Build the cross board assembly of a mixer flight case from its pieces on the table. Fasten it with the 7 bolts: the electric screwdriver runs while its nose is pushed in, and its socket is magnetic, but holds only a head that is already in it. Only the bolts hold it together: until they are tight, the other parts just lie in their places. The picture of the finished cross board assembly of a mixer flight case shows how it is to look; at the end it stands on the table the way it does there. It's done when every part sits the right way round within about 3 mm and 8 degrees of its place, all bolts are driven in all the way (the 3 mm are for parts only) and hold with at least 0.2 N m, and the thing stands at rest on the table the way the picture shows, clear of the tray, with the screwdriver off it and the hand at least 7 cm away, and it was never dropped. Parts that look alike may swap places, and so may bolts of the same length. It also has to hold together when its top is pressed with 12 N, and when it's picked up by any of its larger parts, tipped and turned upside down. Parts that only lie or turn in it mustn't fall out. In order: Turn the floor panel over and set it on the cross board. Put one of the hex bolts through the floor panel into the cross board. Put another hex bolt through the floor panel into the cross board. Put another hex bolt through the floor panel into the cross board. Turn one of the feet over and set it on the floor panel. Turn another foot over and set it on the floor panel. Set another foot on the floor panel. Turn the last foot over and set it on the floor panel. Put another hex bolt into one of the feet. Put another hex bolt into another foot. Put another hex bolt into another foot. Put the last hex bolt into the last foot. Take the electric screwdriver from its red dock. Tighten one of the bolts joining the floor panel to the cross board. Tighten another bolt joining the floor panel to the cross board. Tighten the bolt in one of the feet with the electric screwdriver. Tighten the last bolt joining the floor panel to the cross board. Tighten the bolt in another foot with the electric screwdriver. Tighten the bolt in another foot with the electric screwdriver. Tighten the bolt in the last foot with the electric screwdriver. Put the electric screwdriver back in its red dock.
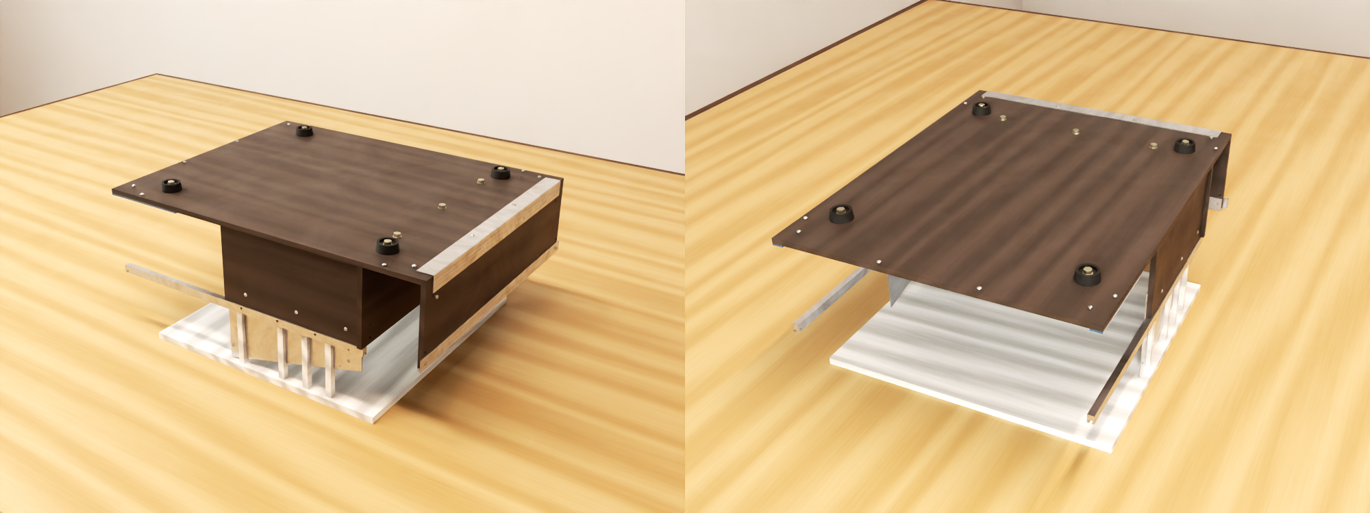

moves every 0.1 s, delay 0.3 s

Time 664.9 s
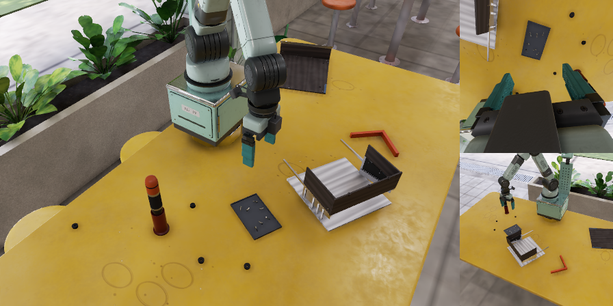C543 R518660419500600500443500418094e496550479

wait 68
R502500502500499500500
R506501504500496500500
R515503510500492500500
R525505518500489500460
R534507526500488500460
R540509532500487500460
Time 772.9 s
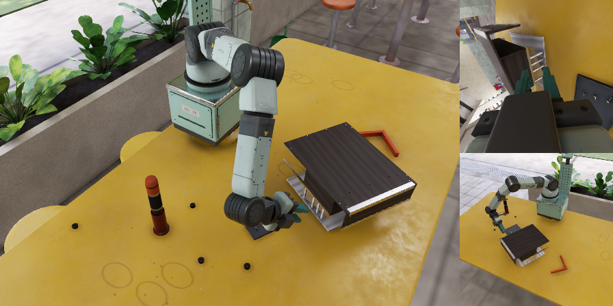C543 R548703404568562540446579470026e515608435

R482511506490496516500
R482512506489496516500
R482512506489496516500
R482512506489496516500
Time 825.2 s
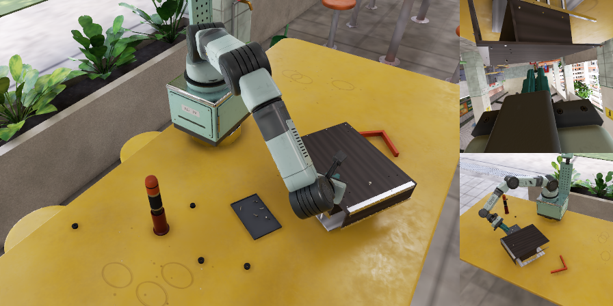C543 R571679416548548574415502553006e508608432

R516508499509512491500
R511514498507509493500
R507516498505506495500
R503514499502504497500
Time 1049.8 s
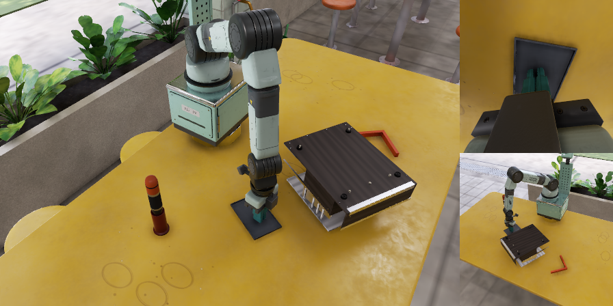C543 R522727417500600500434500425006e513591441

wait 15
R500499500
R501494500
R502487500499501499500
R507474500496504497500
R513463501494506494500
R523457501491508491500
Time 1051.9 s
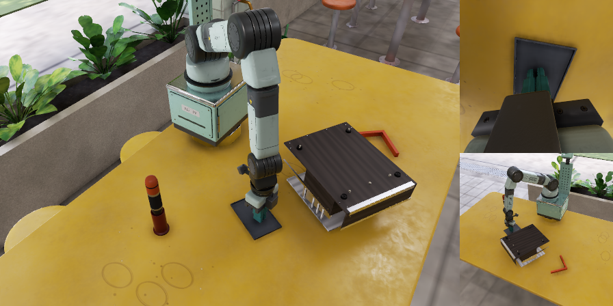C543 R522726417500600500434500425006e513590442

R531456502489510489500
R537459503489510489500
R542462504488510490500
R544467505487511491500
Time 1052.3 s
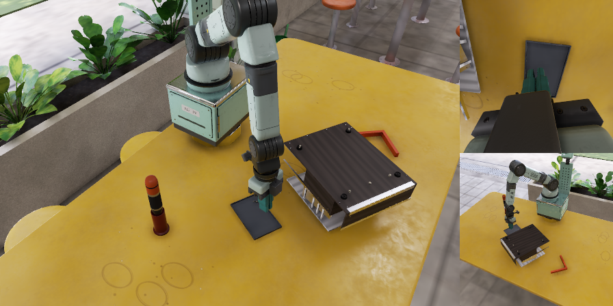C543 R528712417508599491428499430006e510578449

R546469505487511491500
R547471505487511491500
R547473504486510491500
R548476505485511492500
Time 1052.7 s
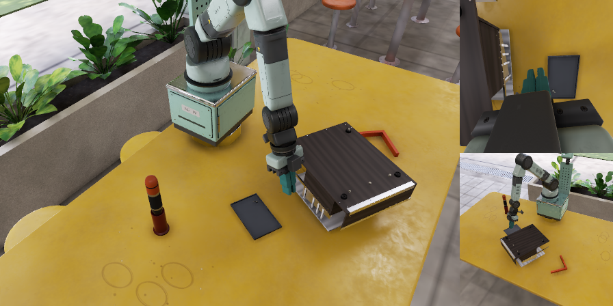C543 R544696419519594472418499442006e514566462

R548477505485511493500
R548479506485511494500
R547481505485511494500
R546483505484510495500
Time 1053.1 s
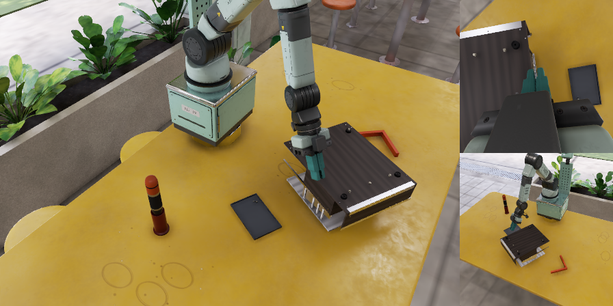C543 R564685421525584452410501456006e528563479

R546484506484510496500
R547486506484511496500
R546488506484511496500
R544492507484510497500
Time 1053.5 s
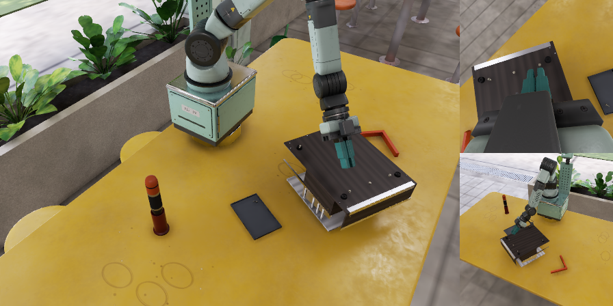C543 R583677423522569431405501470006e546569502

R542496507484511497500
R539502506483511498500
R535507505483511499500
R530514505484510499500
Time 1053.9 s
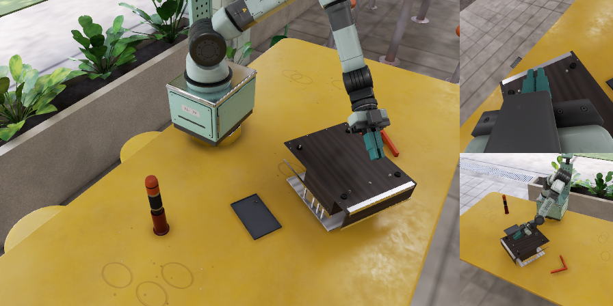C543 R602672426514551415401501485006e559583521

R523519504486509499500
R515523503489507500500
R508524501493505500500
R503519500496502500500
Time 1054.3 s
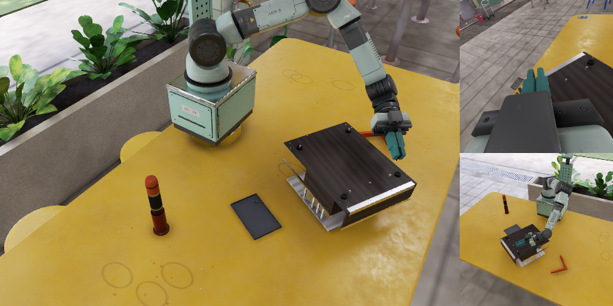C543 R617674429500529404400501500006e568603521

R501512500
R501506500
R501502500500500500500
hold
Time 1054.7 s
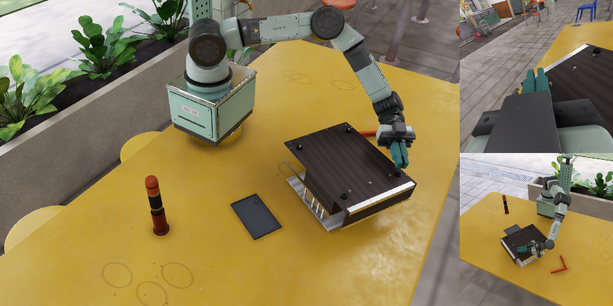C543 R621683429492518402400502508006e572620519

hold
Re499491482
hold
hold
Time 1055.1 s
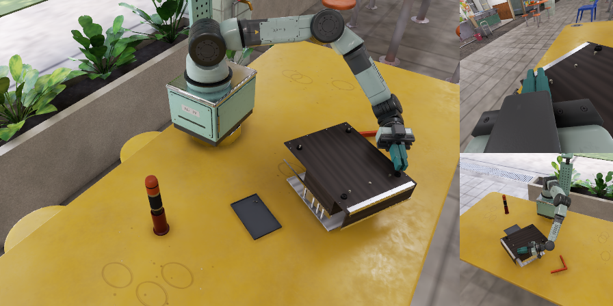C543 R621685430492518402400502508006e573621519

R500500500
hold
hold
hold
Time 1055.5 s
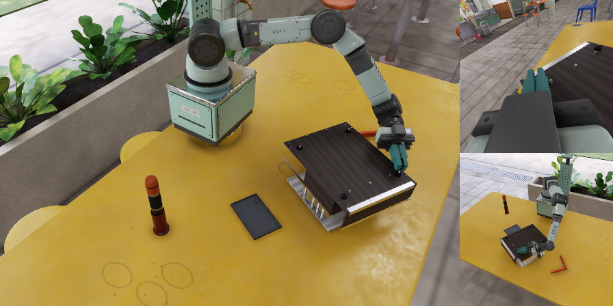C543 R621685430492518402400502508006e572619515

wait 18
R500501500
R500502500501500500500
R500503500
R500503500
R500503500
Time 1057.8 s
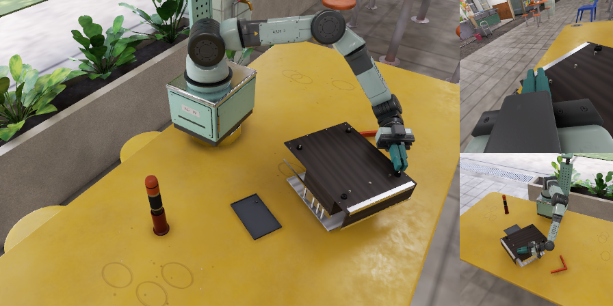C543 R621685429492518402400502508006e572619515

R500502500
R500502500
R500502500
hold
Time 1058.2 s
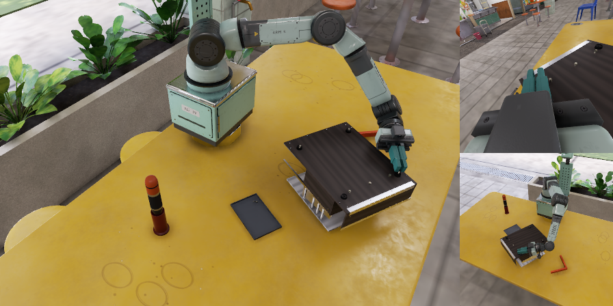C543 R621686429492519402400501508006e572620514

R500501500
hold
hold
hold
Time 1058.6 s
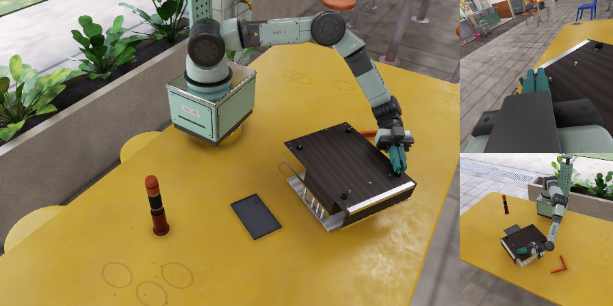C543 R621686429492519402400501508006e572620514

hold
hold
hold
Re497493477
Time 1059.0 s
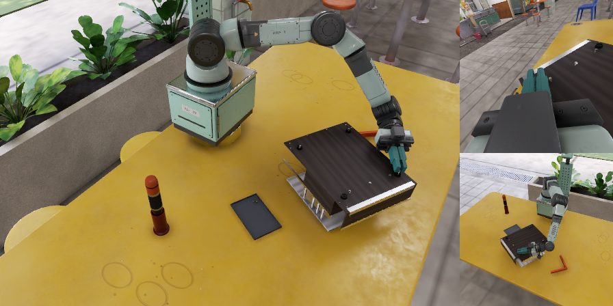C543 R621686429492518402400501508006e572620514

hold
hold
hold
hold
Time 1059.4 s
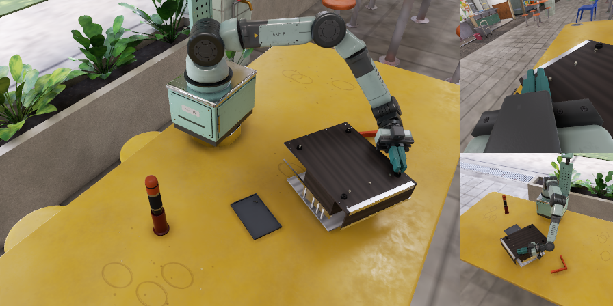C543 R621686429492518402400501508006e572619511

hold
hold
hold
hold
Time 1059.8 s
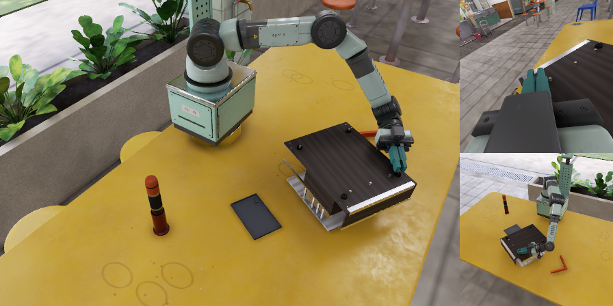C543 R621686429492518402400501508006e572618509

hold
hold
hold
hold
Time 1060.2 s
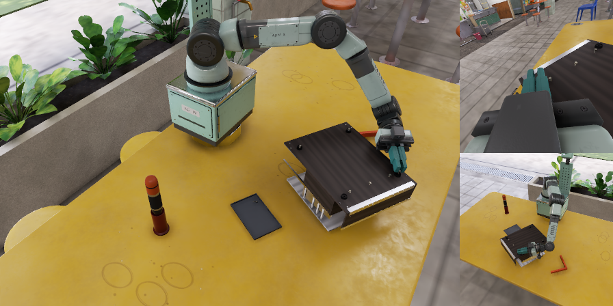C543 R621686429492518402400501508006e572618509

hold
hold
hold
hold
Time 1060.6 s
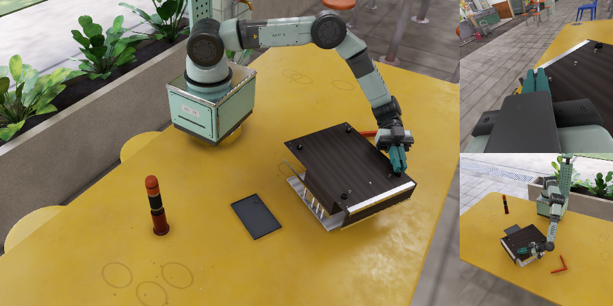C543 R621686429492518402400501508006e572618509

R500502499
hold
hold
hold
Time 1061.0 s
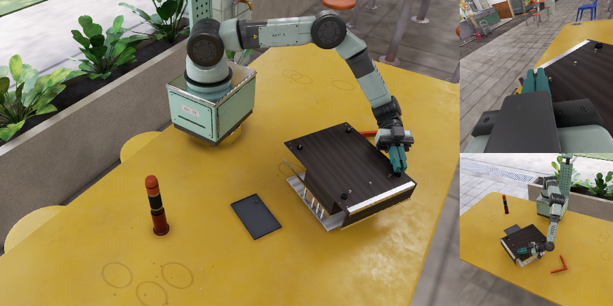C543 R621686429492518402400501508006e572618509

hold
hold
hold
hold
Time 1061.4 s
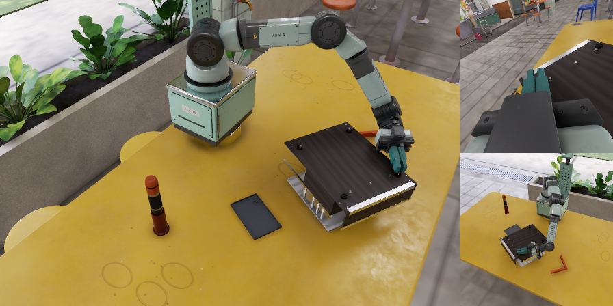C543 R621686429492518402400501508006e572619509

Re499499493
hold
hold
hold
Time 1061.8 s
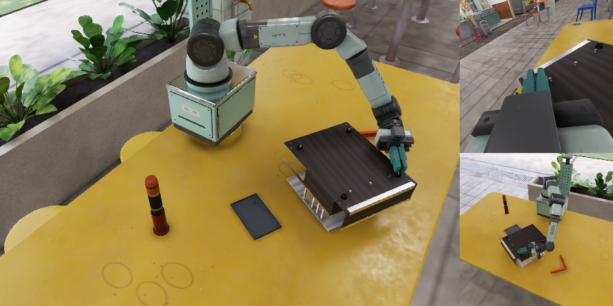C543 R621686429492518402400501508006e572619509

hold
hold
hold
hold
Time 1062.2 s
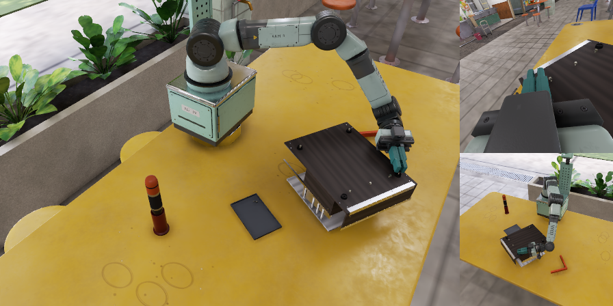C543 R621686429492518402400501508006e572618507

hold
hold
hold
hold
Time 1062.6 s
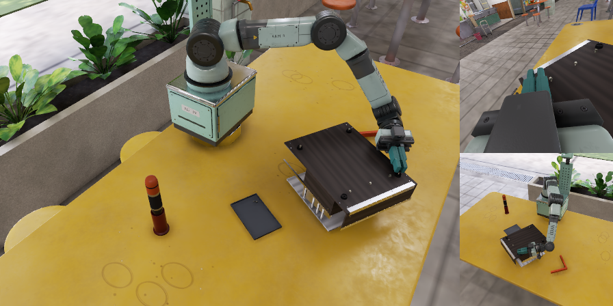C543 R621686429492518402400501508006e572618507

hold
hold
hold
hold
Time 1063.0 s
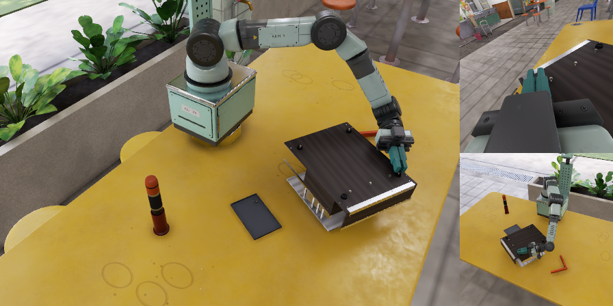C543 R621686429492518402400501508006e572618507

hold
R500500500500500500500
R500498500
R500498500501500501500
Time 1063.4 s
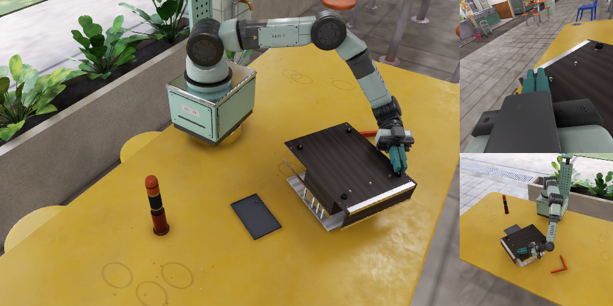C543 R621686429492518402400501508006e572618507

R500498500502500502500
R500500500503500502500
hold
R500501499
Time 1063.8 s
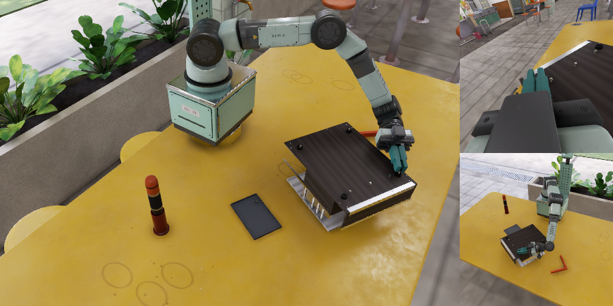C543 R621686429492519402400500508006e572618507

R500501500
R500502500
R500502500
hold
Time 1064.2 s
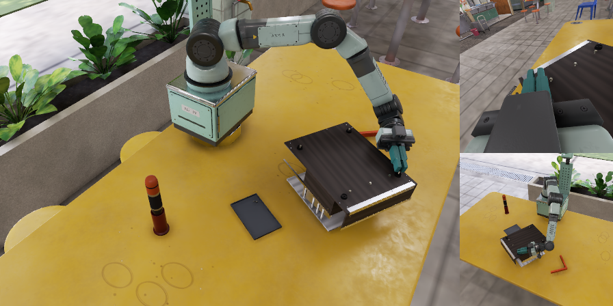C543 R621686429492521403400499508006e571617506

hold
hold
hold
hold
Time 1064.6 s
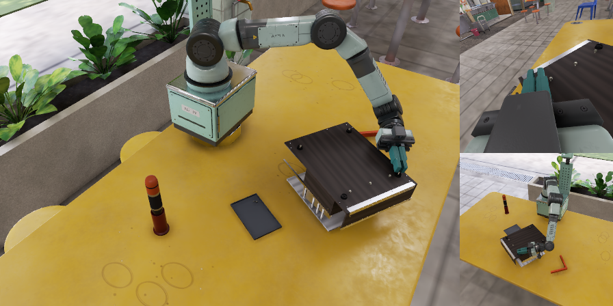C543 R621686429492521402400499508006e571617506

hold
Re497498485
hold
R500501500501500500500
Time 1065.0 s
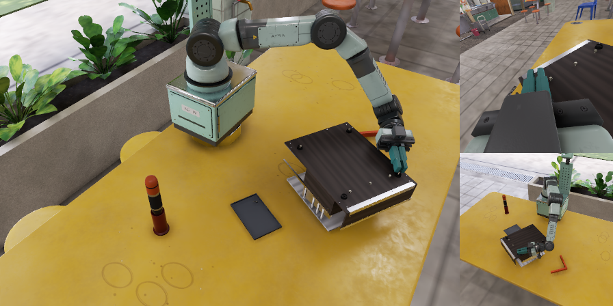C543 R621686429492521402400499508006e571617506

hold
hold
hold
hold
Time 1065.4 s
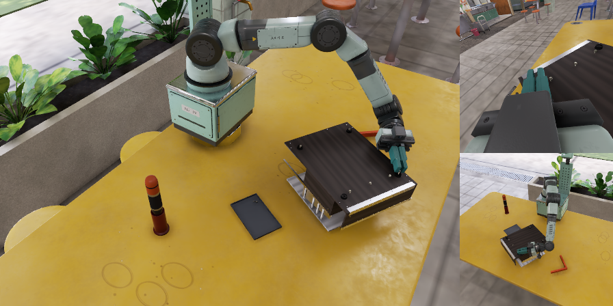C543 R621686429492521403400499508006e571616503

hold
hold
hold
hold
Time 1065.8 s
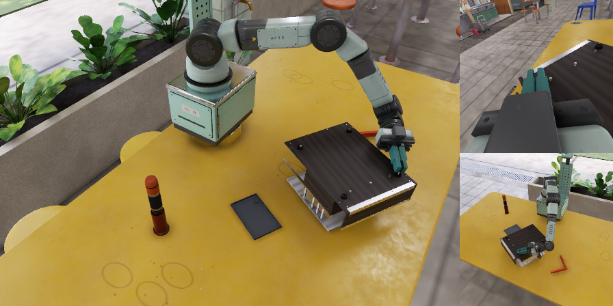C543 R621686429492521403400499508006e571616503

hold
hold
hold
hold
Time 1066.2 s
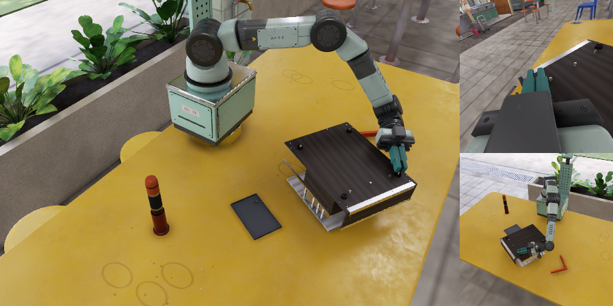C543 R621686429492521403400499508006e571616503

hold
R500502500
hold
hold
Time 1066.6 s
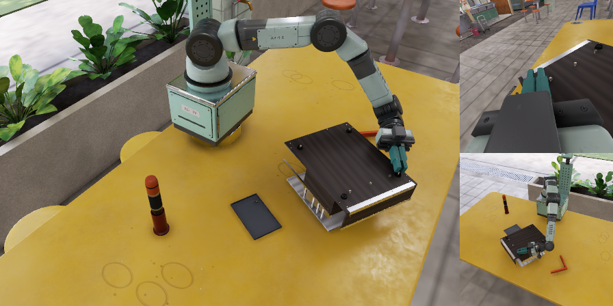C543 R621686429492521403400499508006e571616503

hold
hold
hold
hold
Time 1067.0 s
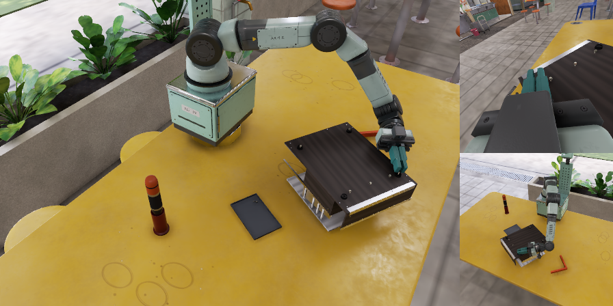C543 R621686429492521402400499508006e571616503

hold
hold
hold
hold
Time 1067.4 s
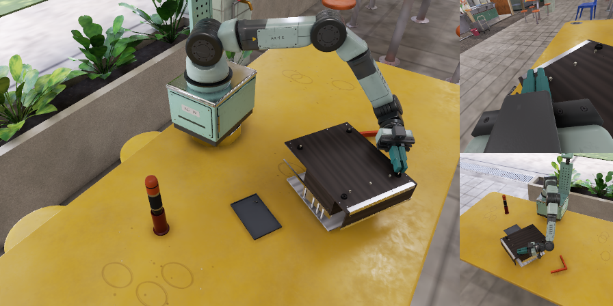C543 R621686429492521402400499508006e571616503

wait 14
R500500500
R500498500500500500500
R500498500500500501500
R500498500501500502500
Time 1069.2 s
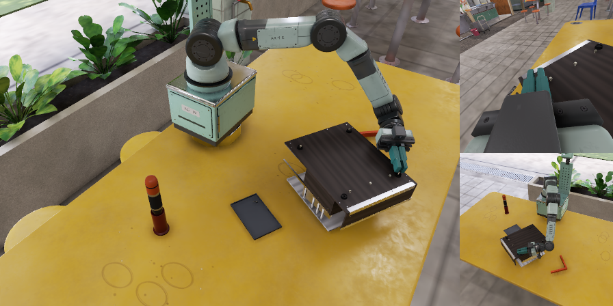C543 R621686429492521402400499508006e571616503

R500499500501500502500
R500500500
R500501500
R500502500
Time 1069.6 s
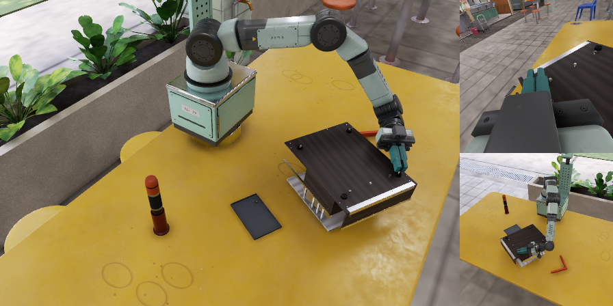C543 R621686429492521403400497508006e571616502

R500502500
R500502500
hold
hold
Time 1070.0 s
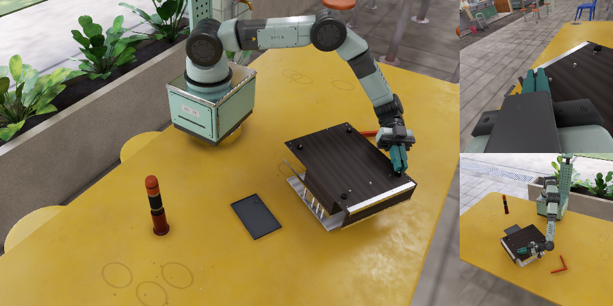C543 R621686429492521403400496508006e571616502

hold
hold
hold
hold
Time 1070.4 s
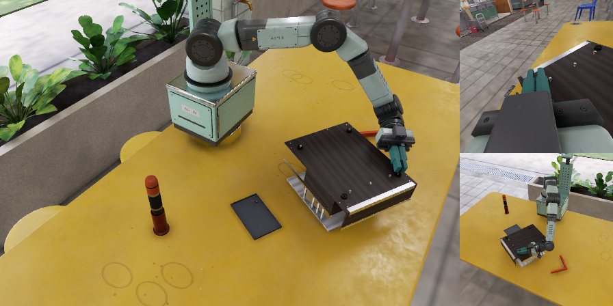C543 R621686429492521403400496508006e571616502

Re498500487
hold
hold
R500501500
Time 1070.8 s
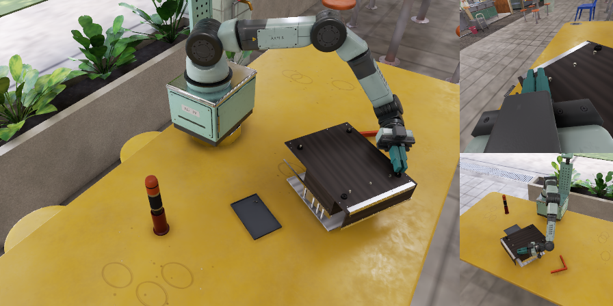C543 R621686429492521403400496508006e571616502

hold
hold
hold
hold
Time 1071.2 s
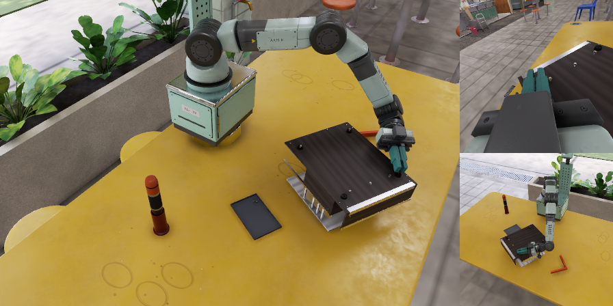C543 R621686429492521403400496508006e570616499

hold
hold
hold
hold
hold
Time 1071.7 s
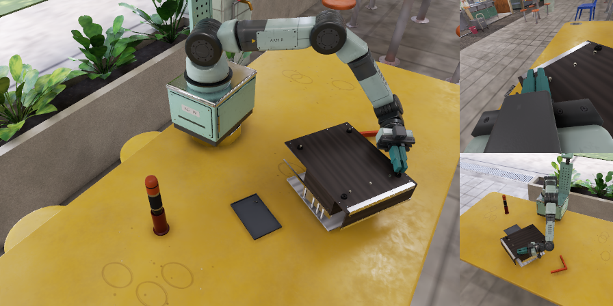C543 R621686429492521403400496508006e570616499

hold
hold
hold
R500502500
